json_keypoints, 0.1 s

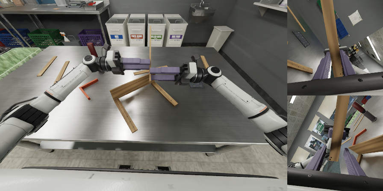R 492 -25 208, 0 100 0, 42 0 -91, 55. L 536 -3 228, 0 -100 0, -42 0 91, 30. Base. Head 2 51. Camera 146 2 480, 63 2 -78, 3 -100 0
{"right": {"points": [491.9, -145.1, 207.8, 475.8, -25.1, 241.7, 507.5, -25.1, 173.5]}, "left": {"points": [535.8, 117.2, 227.9, 525.2, -2.8, 251.0, 546.3, -2.9, 205.6]}, "base": [0.0, 0.0, 0.000], "head": [0.031, 0.887]}

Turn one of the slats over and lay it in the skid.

{"right": {"points": [491.9, -151.7, 207.7, 474.9, -31.7, 243.9, 508.7, -31.7, 171.2]}, "left": {"points": [535.7, 117.2, 227.9, 526.4, -2.7, 248.4, 545.0, -2.9, 208.3]}}
